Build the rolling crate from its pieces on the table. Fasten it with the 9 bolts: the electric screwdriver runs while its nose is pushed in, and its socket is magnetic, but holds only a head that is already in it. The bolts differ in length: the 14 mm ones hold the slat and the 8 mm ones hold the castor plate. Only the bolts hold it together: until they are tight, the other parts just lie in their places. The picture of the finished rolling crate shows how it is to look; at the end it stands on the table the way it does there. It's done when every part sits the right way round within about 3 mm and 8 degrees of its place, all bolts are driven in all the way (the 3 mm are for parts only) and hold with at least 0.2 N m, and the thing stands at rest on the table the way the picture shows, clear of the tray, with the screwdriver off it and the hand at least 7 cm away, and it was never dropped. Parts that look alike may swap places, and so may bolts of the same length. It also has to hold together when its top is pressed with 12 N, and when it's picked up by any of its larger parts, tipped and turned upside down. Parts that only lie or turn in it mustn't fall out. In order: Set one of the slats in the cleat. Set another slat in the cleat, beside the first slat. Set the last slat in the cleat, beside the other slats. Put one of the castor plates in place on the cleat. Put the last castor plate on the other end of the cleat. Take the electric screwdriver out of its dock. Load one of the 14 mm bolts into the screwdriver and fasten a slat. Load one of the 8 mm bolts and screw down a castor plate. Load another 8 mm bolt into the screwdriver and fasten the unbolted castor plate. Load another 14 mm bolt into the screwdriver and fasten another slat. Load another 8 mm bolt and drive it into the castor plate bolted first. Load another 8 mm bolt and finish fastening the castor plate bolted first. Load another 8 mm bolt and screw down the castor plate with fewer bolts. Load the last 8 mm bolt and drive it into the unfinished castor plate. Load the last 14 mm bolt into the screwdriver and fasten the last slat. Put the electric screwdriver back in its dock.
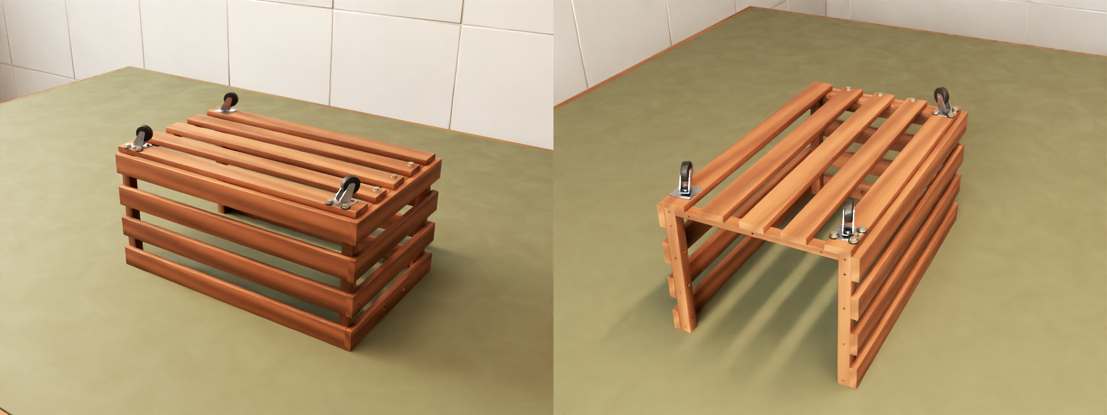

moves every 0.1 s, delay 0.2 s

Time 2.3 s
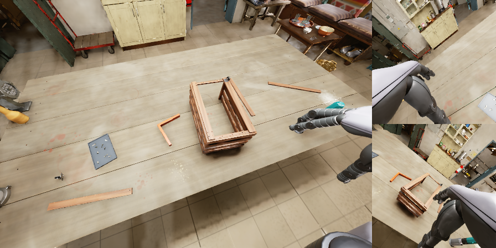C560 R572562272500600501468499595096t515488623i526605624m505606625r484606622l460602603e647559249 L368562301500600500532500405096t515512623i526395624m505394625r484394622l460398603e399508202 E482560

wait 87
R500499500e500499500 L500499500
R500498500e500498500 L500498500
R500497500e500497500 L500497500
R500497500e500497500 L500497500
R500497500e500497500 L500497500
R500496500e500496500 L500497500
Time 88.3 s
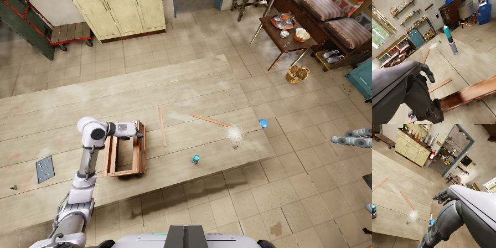C569 R581559251500600501501499600096t515488623i526605624m505606625r484606622l460602603e641557204 L433666295499600496404498473024t516481608i523427609m505457574r489460566l473463559e398638215 E500569

B516441499
B515447500
B512454500
B510464500
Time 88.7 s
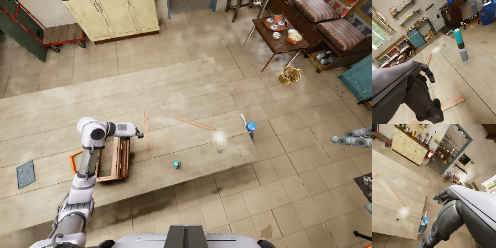C568 R584558256500600501500499600096t515488623i526605624m505606625r484606622l460602603e644556209 L435665300499600496404498473024t516481608i523427609m505457574r489460566l473463559e400637220 E500569

B507474500
B504485500
hold
hold
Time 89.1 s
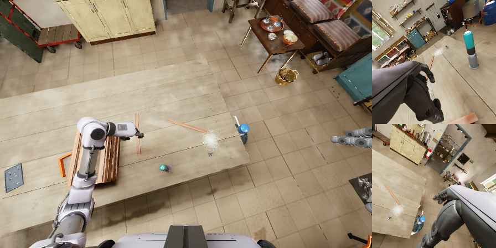C569 R579559251500600501499499600096t515488623i526605624m505606625r484606622l460602603e641557206 L429666294499600496404498472024t516481608i523427609m505457574r489460566l473463559e398638214 E500569

hold
hold
hold
hold
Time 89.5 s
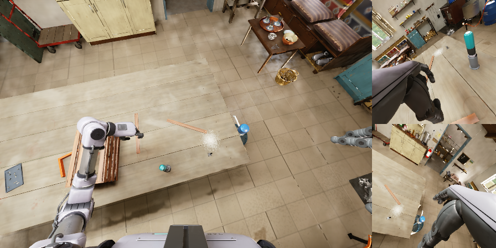C569 R578561253500600501500499600096t515488623i526605624m505606625r484606622l460602603e642559207 L429668297499600496404498473024t516481608i523427609m505457574r489460566l473463559e398640217 E500569

hold
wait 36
L499502501498496500500
L497504503496492501500
L495506505494486502500
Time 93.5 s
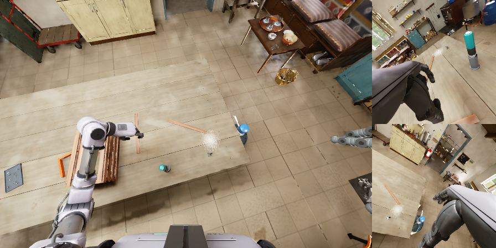C569 R578561253500600501500499600096t515488623i526605624m505606625r484606622l460602603e642559207 L429668297499600496404498472024t516481608i523427609m505457574r489460566l473463559e398640217 E500569

L493508507492481503500
L492511508490476503500
L492511509489474503500
L492511509488473503500
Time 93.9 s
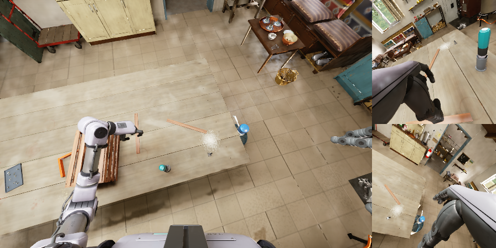C569 R578561253500600501500499600096t515488623i526605624m505606625r484606622l460602603e642559207 L426671299498599485413491451024t516481608i523427609m505457574r489460566l473463559e400642218 E500569

L492511509489473503500
L493512509489472503500
L493513509489472504500
L493513508490472504500
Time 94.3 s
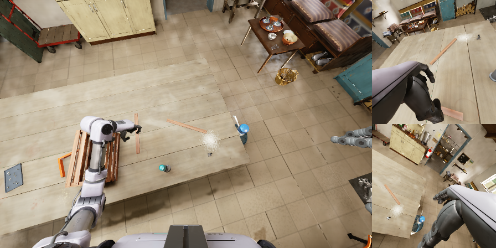C569 R578561253500600501500499600096t515488623i526605624m505606625r484606622l460602603e642559207 L423676302504595469440477423024t516481608i523427609m505457574r489460566l473463559e406644221 E500569

L493513507490472504500
L492513506490473504500
L493514507491472504500
L493514506491472505500
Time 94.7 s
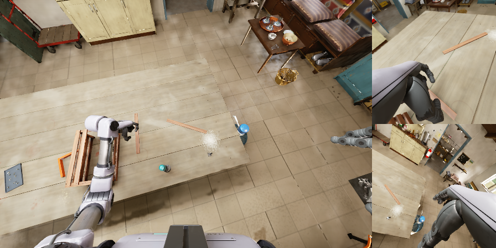C569 R578561253500600501500499600096t515488623i526605624m505606625r484606622l460602603e642559207 L420682305515589458477462411024t516481608i523427609m505457574r489460566l473463559e412646225 E500569

L493514506491472506500
L493514506492472506500
L494514505492472506500
L494514504493472507500
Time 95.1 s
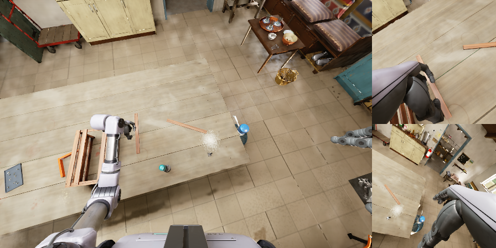C569 R578561253500600501500499600096t515488623i526605624m505606625r484606622l460602603e642559207 L418687307528585455518450415024t516481608i523427609m505457574r489460566l473463559e418648228 E500569

L495514505494472508500
L495515505494473509500
L495515505494472509500
L495515505496472510500
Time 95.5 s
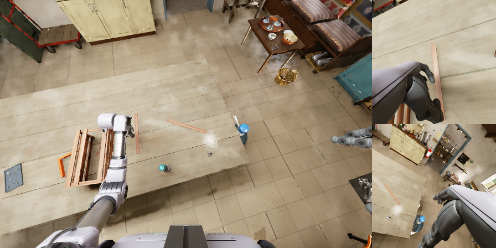C569 R578561253500600501500499600096t515488623i526605624m505606625r484606622l460602603e642559207 L416693310538584461555446437024t516481608i523427609m505457574r489460566l473463559e425649232 E500569

L495515505497473512500
L495515504497474513500
L496515505498474513500
L497514506500474515500
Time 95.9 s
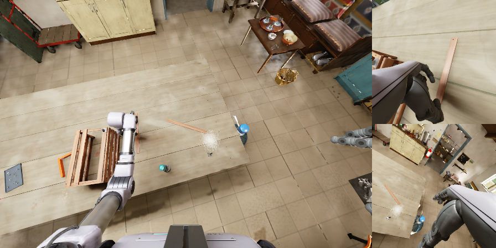C569 R578561253500600501500499600096t515488623i526605624m505606625r484606622l460602603e642559207 L413700312539588472583453469024t516481608i523427609m505457574r489460566l473463559e431648237 E500569

L499513506501475516500
L500513506502475517500
L499513507504477518500
L500514507506479518500
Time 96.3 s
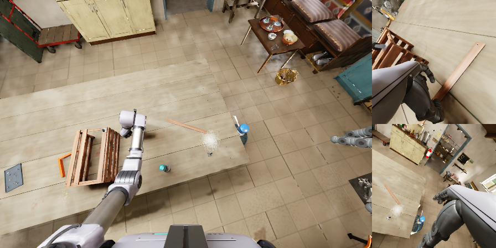C569 R578561253500600501500499600096t515488623i526605624m505606625r484606622l460602603e642559207 L412706315528595485596473504024t516481608i523427609m505457574r489460566l473463559e439647242 E500569

L501514505506482517500
L501513503505488513500
L500513503504492509500
L500511502
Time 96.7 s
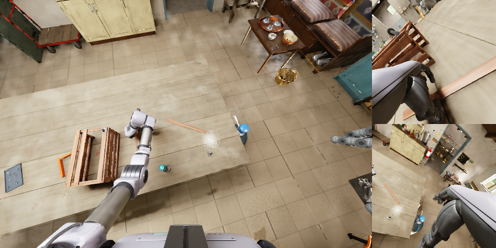C569 R578561253500600501500499600096t515488623i526605624m505606625r484606622l460602603e641559207 L411712318505600497595496531024t516481608i523427609m505457574r489460566l473463559e446644248 E500569

L500507501
L500504500500500500500
hold
hold
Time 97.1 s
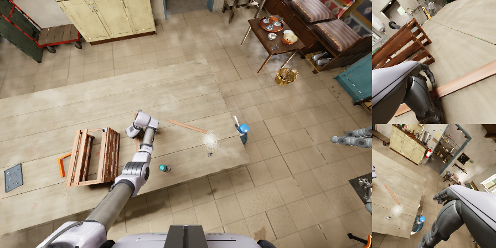C569 R578561253500600501500499600096t515488623i526605624m505606625r484606622l460602603e642559207 L410716319500600500593500536024t516481608i523427609m505457574r489460566l473463559e447643251 E500569

hold
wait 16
L500503501
L500505501
L500505500
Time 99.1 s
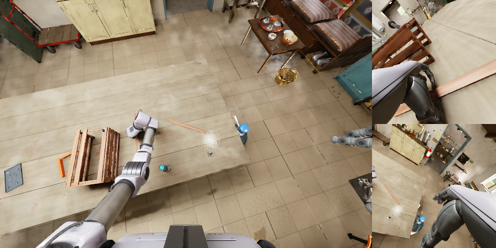C569 R578561253500600501500499600096t515488623i526605624m505606625r484606622l460602603e642559207 L410716319500600500593500536024t516481608i523427609m505457574r489460566l473463559e447643251 E500569

L500504499
hold
L500501500
Lt500499500
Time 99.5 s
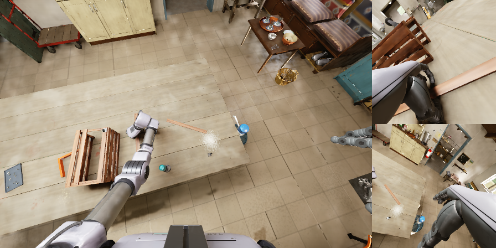C569 R578561253500600501500499600096t515488623i526605624m505606625r484606622l460602603e642559207 L410718319500600500593500536024t516481608i523427609m505457574r489460566l473463559e447642252 E500569

Lt500495500i500503500
Lt500494500i500505500
hold
Lt500498500i500505500
Li500505500
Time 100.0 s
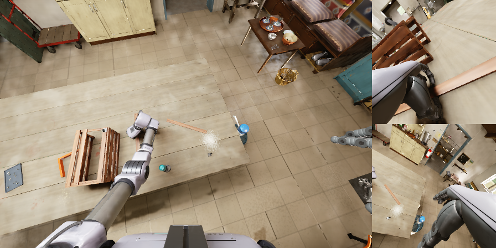C569 R578561253500600501500499600096t515488623i526605624m505606625r484606622l460602603e642559207 L410719319500600500593500536018t516476608i523430609m505457574r489460566l473463559e447642253 E500569

Lt500499500
Lt500498500i500505500
Lt500497500i500505500
Lt500497500
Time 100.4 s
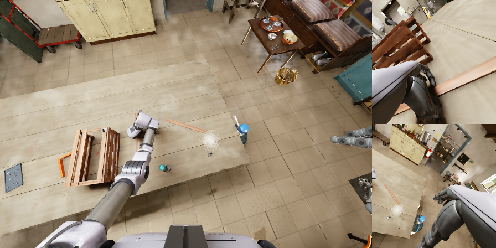C569 R578561253500600501500499600096t515488623i526605624m505606625r484606622l460602603e642559207 L410719319500600500593500536013t516474608i522436609m505457574r489460566l473463559e447642253 E500569

Lt500496500i500505500
Lt500499499i500502499
Lt501497498i500504498m500500498r500500498l500499499
Lt501495498i500505497m500500497r500500497l500499498
hold
Lm500500498r500499498l500500498
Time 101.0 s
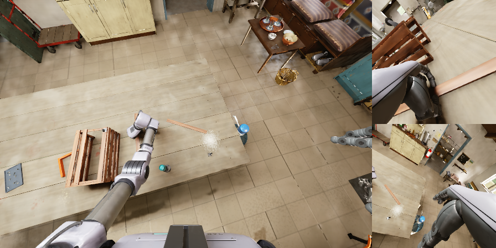C569 R578561253500600501500499600096t515488623i526605624m505606625r484606622l460602603e642559207 L410718319500600500593500536009t516472608i522439610m505457574r489460565l473463559e447642252 E500569

Li500506498m500500498r500499498l500500498
Lt501494498i500507497m500500498
Lt501493498m500500497r500500498l500499498
L500500500t501492497i500508496r500500498
L501498501m500499498l500499498
L501496501t501491497i499509496m500499498r500499498
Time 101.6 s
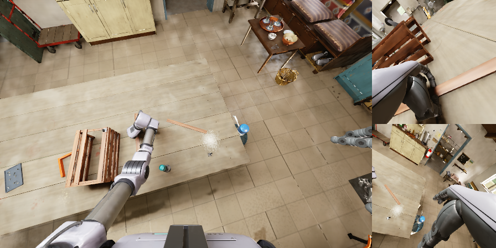C569 R578561253500600501500499600096t515488623i526605624m505606625r484606622l460602603e642559207 L410718319500600500593500536009t516472608i522439610m505457569r488459561l473462555e447642252 E500569

L500494500t501490496i499510495
L499493499t501489496i499511494m500500498r500499498l500500499
L500490499t501488496
L500487500t502487495i499512493m500500498l500499498
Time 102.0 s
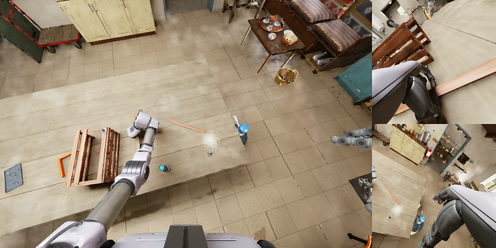C569 R578561253500600501500499600096t515488623i526605624m505606625r484606622l460602603e642559207 L411717319500600500593500536010t515472609i522440610m505456566r488458559l472461554e447642252 E500569

L500488500i499513493r500500499
L500490500m500499498
L500492501r500499499
L500495501
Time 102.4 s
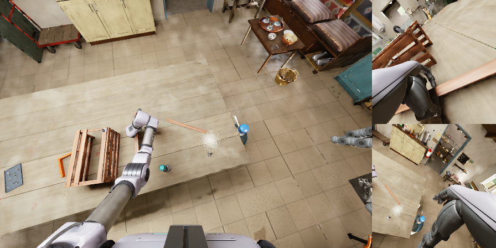C569 R578561253500600501500499600096t515488623i526605624m505606625r484606622l460602603e642559207 L411712319500600500593500536009t515472609i522440610m505456564r488458557l472460552e447644250 E500569

hold
Lr500500499l500500499
hold
hold
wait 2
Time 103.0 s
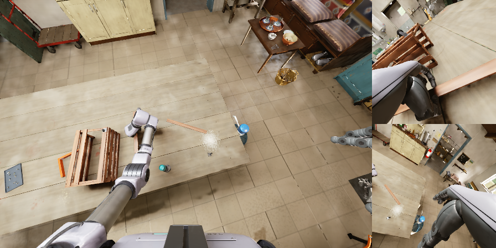C569 R578561253500600501500499600096t515488623i526605624m505606625r484606622l460602603e642559207 L411710319500600500593500536010t515472609i522440610m505455563r488457555l472460550e447644250 E500569

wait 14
L500497500500501500500
L499492500500504500500
L499483500499510499500
L499472499498516498500
L498463499498521497500
L496457498497525496500
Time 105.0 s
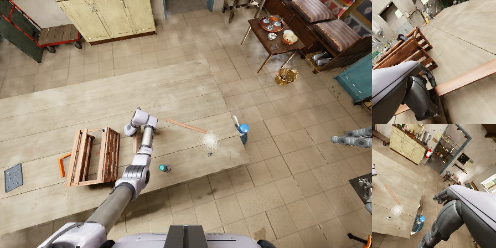C569 R578561253500600501500499600096t515488623i526605624m505606625r484606622l460602603e642559207 L410706319501600499596500529010t515472609i522440610m505455563r488457555l472460550e447645247 E500569

L495455496497527496500
L496453495497528496500
L497457495497528497500
L498463497497528497500
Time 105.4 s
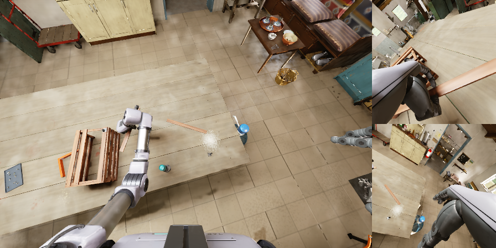C569 R578561253500600501500499600096t515488623i526605624m505606625r484606622l460602603e642559207 L409688318505600495600495494010t515472609i522440610m505455563r488457555l472460550e445649239 E500569

L498471498497528496500
L497478498497528496500
L496485498497528496500
L497488498497528496500
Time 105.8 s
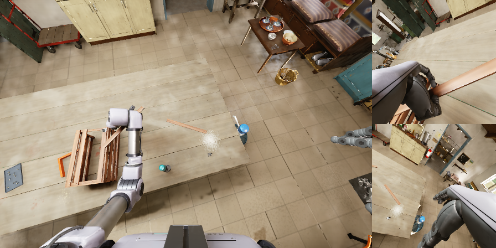C569 R578561253500600501500499600096t515488623i526605624m505606625r484606622l460602603e642559207 L408672316506599488588489454010t515472609i522440610m505455563r488457555l472460550e440650235 E500569

L497489498497527496500
L496489497497527496500t503486494
L496490497497528496500
L496491498497527496500
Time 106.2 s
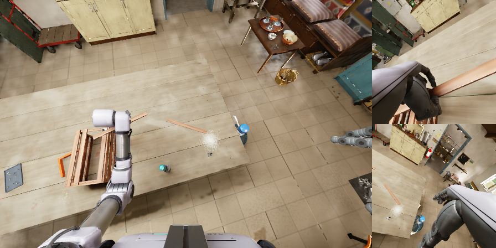C569 R578561253500600501500499600096t515488623i526605624m505606625r484606622l460602603e642559207 L407666315505598481561482423010t515472609i522440610m505455563r488457555l472460550e429649233 E500569

L496492498497528495500
L496492498497527495500
L496493497497527496500
L497493497497528496500
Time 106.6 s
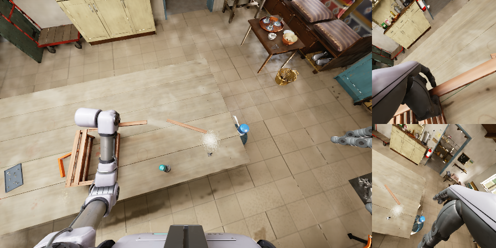C569 R578561253500600501500499600096t515488623i526605624m505606625r484606622l460602603e642559207 L405662314501597475523475406010t515472609i522440610m505455563r488457555l472460550e415646231 E500569

L497493497498526495500
L497493498498523495500
L498494499498518497500
L499496500498513498500
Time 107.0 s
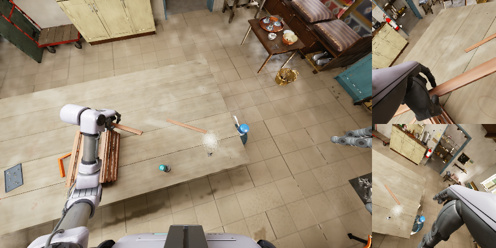C569 R578561253500600501500499600096t515488623i526605624m505606625r484606622l460602603e642559207 L404659312495596471482471406010t515472609i522440610m505455563r488457555l472460550e401639230 E500569

L499498500499508498500
hold
hold
Li499513492
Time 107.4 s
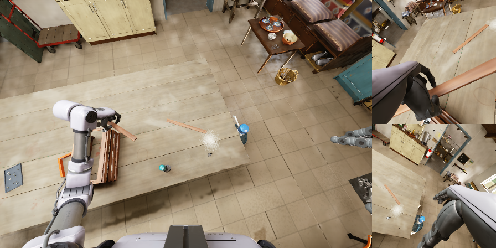C569 R578561253500600501500499600096t515488623i526605624m505606625r484606622l460602603e642559207 L403658311492595470462470413010t515472609i522440610m505455563r488457555l472460550e396636231 E500569

hold
hold
hold
B502500507
B508501522
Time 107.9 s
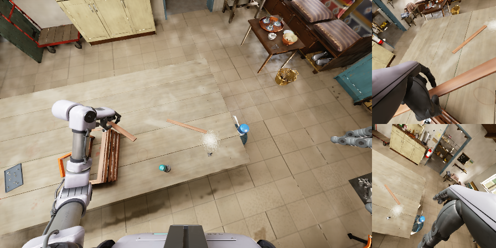C569 R578561253500600501500499600096t515488623i526605624m505606625r484606622l460602603e642559207 L403657311492595470461470413010t515472609i522440610m505455563r488457555l472460550e396636231 E500569

B515502540
B521502554
B523502560
B522502558
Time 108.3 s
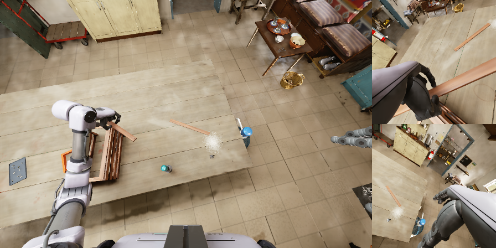C569 R580558258500600501498499600096t515488623i526605624m505606625r484606622l460602603e644556214 L404654313493595470463470412010t515472609i522440610m505455563r488457555l472460550e398632232 E500569

B520502551
B514502536
B506501518
hold
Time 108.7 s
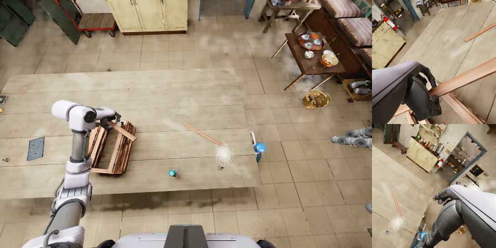C568 R578560252500600500497500600096t515488623i526605624m505606625r484606622l460602603e642557208 L401655306493595470464470412010t515472609i522440610m505455563r488457555l472460550e396634225 E500569

hold
hold
hold
hold
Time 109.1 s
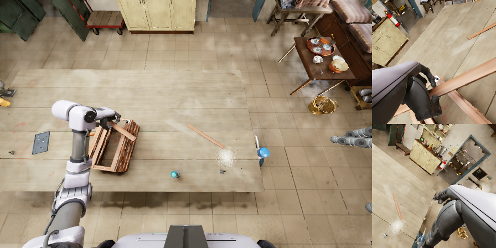C569 R582557251500600500500500600096t515488623i526605624m505606625r484606622l460602603e645555206 L406654309493595470462470413010t515472609i522440610m505455563r488457555l472460550e399632229 E500569

hold
hold
hold
Lt503487495
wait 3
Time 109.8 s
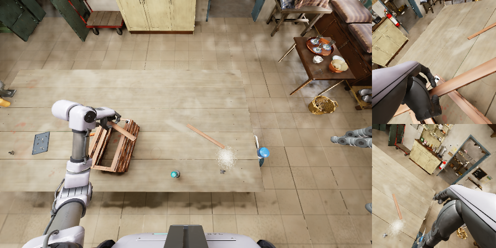C569 R582558252500600501500499600096t515488623i526605624m505606625r484606622l460602603e645555206 L406654310492595470462470413010t516472609i522440610m505455563r488457555l472460550e399632229 E500569

hold
Lt502486494
hold
hold
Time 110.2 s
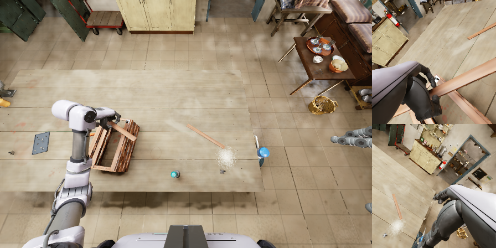C569 R582558252500600501500499600096t515488623i526605624m505606625r484606622l460602603e645555206 L406654310492595470462470413010t516472609i522440610m505455563r488457555l472460550e399632229 E500569

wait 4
Lt503486494
hold
hold
hold
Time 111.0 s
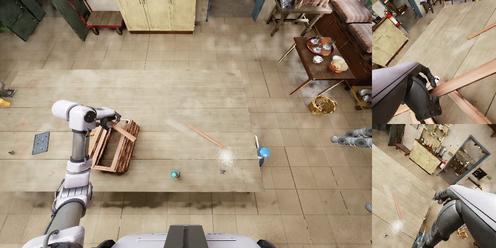C569 R582558252500600501500499600096t515488623i526605624m505606625r484606622l460602603e645555206 L406654309492595470462470413010t515472609i522440610m505455563r488457555l472460550e399632229 E500569

hold
hold
hold
hold
hold
Li499512493
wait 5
L500500500500501500500
L498501498501504499500
L495502496502508498500
L491503492503514497500
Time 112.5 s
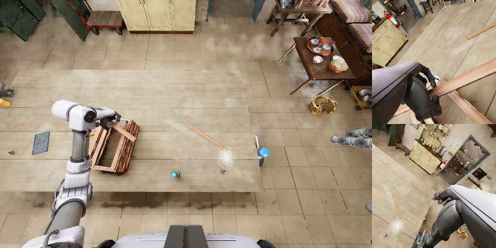C569 R582557252500600501500499600096t515488623i526605624m505606625r484606622l460602603e645555206 L406654310492595471460470413010t516472609i522440610m505455563r488457555l472460550e399632229 E500569

L489505489504520496500
L486507486505525495500
L484509485505528494500
L483510485505528494500
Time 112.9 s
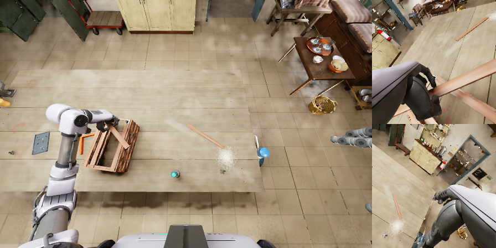C569 R582557252500600501500499600096t515488623i526605624m505606625r484606622l460602603e645555206 L402656306490597477439476424010t516472609i522440610m505455563r488457555l472460550e390626223 E500569

L484512485506528494500
L484514486506528494500
L484516487505528494500
L486518488505525494500
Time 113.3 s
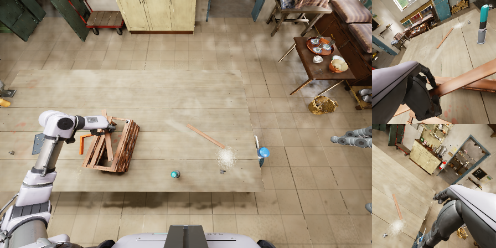C569 R582558252500600501500499600096t515488623i526605624m505606625r484606622l460602603e645555206 L396660300491599489412487455010t516472609i522440610m505455563r488457555l472460550e379615217 E500569

L488521489504522495500
L491523491503517497500
L495521495502511498500
L498517497501505499500
